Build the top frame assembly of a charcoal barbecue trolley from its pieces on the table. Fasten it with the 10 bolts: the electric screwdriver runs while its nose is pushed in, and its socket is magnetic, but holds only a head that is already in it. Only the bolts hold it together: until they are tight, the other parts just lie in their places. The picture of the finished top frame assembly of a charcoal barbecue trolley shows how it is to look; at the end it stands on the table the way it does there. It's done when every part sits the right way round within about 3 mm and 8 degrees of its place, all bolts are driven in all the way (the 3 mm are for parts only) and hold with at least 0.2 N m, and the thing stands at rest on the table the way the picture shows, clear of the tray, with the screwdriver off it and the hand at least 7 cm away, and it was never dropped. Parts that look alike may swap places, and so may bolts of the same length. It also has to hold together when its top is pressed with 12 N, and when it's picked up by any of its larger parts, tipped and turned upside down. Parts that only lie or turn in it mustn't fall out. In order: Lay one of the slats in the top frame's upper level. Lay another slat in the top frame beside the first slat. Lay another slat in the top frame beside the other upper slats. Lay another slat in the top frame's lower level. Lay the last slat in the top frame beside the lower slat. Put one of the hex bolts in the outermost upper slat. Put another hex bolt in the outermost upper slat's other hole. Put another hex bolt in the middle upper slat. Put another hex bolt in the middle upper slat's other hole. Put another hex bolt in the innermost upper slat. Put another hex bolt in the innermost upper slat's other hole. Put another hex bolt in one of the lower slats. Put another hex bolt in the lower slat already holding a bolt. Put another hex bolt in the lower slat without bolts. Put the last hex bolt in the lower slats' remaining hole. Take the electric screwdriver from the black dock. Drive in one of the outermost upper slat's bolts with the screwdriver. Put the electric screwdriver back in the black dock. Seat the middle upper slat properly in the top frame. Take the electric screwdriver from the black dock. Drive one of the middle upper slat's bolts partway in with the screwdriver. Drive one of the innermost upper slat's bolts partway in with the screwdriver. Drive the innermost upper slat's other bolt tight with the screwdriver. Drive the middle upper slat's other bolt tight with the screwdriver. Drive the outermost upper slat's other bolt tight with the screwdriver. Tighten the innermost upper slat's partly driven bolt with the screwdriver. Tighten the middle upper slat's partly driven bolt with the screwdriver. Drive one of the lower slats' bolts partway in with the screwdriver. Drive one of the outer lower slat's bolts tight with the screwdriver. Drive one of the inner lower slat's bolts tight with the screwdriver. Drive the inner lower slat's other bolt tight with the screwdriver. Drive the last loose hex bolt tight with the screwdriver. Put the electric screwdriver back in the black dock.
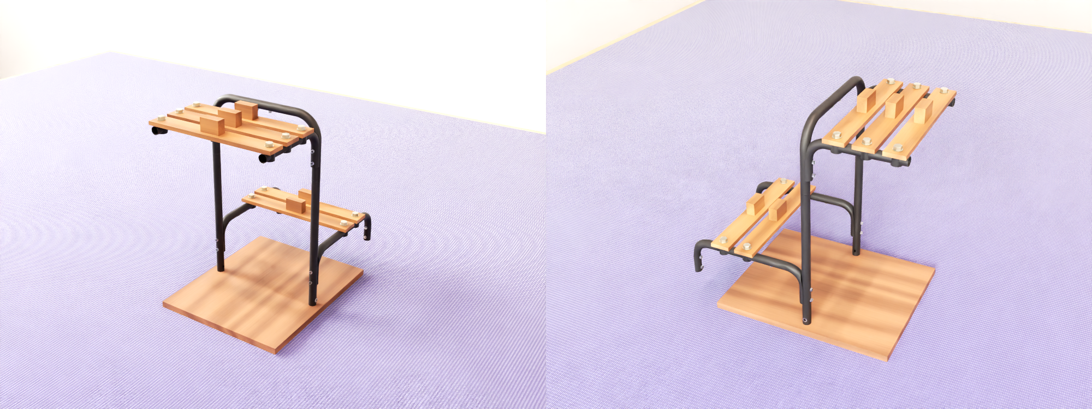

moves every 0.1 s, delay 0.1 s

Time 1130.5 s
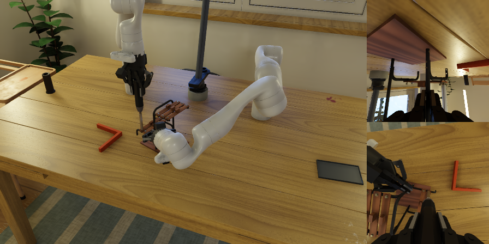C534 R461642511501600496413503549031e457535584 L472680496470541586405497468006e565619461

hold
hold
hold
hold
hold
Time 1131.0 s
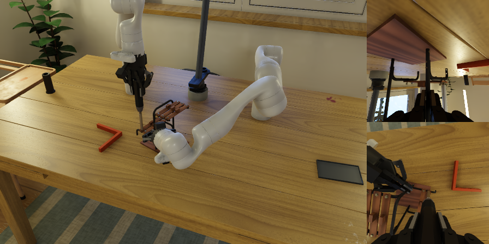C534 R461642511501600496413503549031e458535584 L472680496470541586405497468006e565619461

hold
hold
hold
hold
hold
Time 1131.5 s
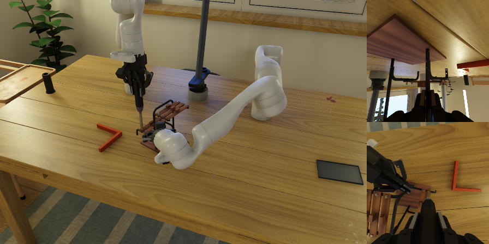C534 R461642511501600496413503549031e458535584 L472680496470541586405497468006e565619461

hold
hold
hold
hold
hold
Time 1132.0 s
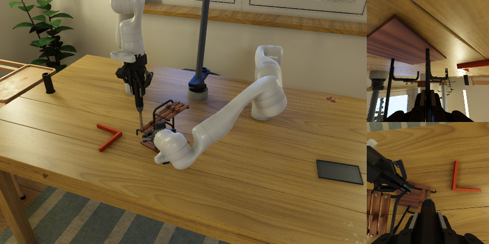C534 R461642511501600496413503549031e458535584 L472680496470541586405497468006e565619461

hold
hold
hold
hold
hold
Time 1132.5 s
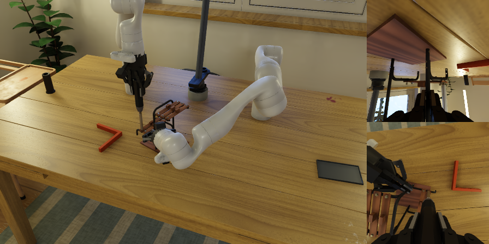C534 R461642511501600496413503549031e458535584 L472680496470541586405497468006e565619461

hold
hold
hold
hold
hold
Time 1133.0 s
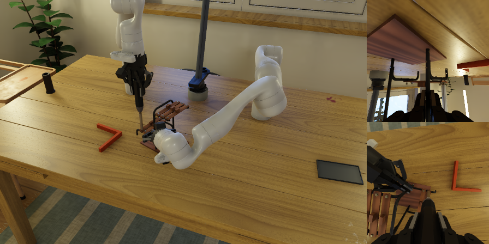C534 R461642511501600496413503549031e458535584 L472680496470541586405497468006e565619461

R500498500
R500494501
R502489504500500501500
R504484506
R504487507499500500500e501496511
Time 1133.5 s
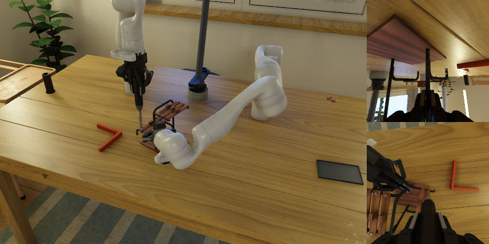C534 R461640512500600497413501549031e458534585 L472680496470541586405497468006e565619461

R503494505
R502498503
hold
R500499500
hold
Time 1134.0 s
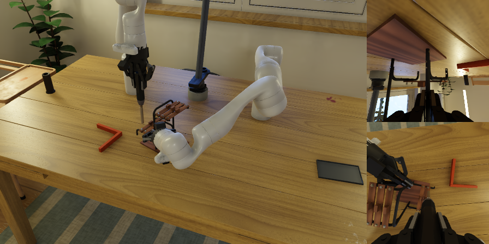C534 R462636514500600496413502549031e458533589 L472680496470541586405497468006e565619461

hold
hold
hold
hold
hold
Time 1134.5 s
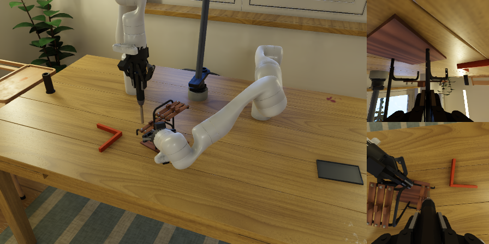C534 R462636514500600496413502549031e458533589 L472680496470541586405497468006e565619461

hold
hold
hold
hold
hold
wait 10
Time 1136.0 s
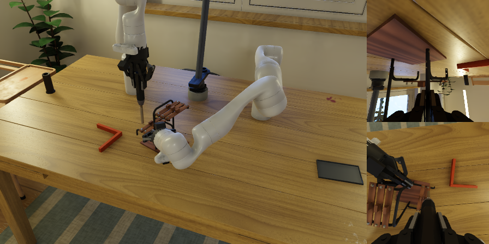C534 R462636514500600496413502549031e458533589 L472680496470541586405497468006e565619461

hold
hold
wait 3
R499501498
R498505495
R497508494
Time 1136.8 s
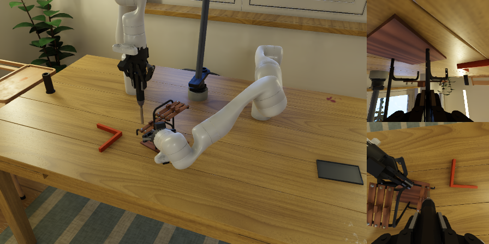C534 R462637513500600496413502549031e458533589 L472680496470541586405497468006e565619461

R497509494
R497506495
hold
R500499499
hold
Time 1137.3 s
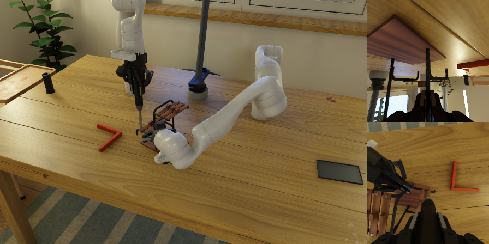C534 R461640511500600496413502549031e459535585 L472680496470541586405497468006e565619461

hold
hold
hold
hold
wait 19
R501500500
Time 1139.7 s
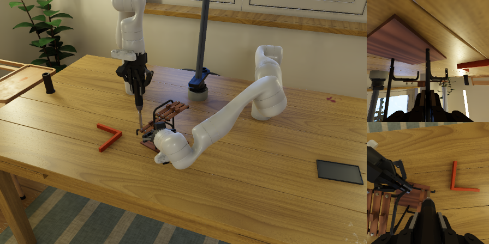C534 R461640511500600496413502549031e459535585 L472680496470541586405497468006e565619461

R502500501499500501500
hold
hold
hold
R500500500
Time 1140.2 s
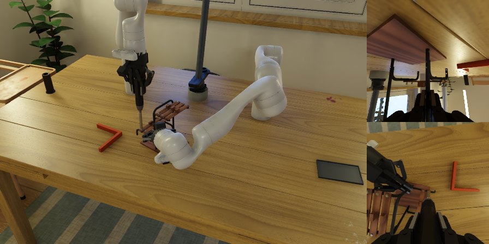C534 R462640511499600495413502549031e459534586 L472680496470541586405497468006e565619461

hold
hold
hold
hold
hold
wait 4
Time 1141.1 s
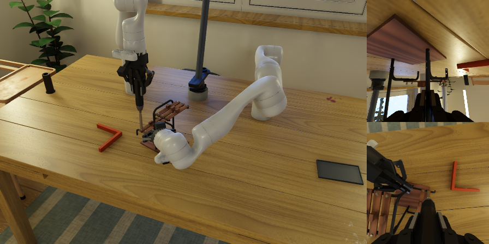C534 R462641511499600495413501549031e459534586 L472680496470541586405497468006e565619461

hold
hold
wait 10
R500500500
R500502500
hold
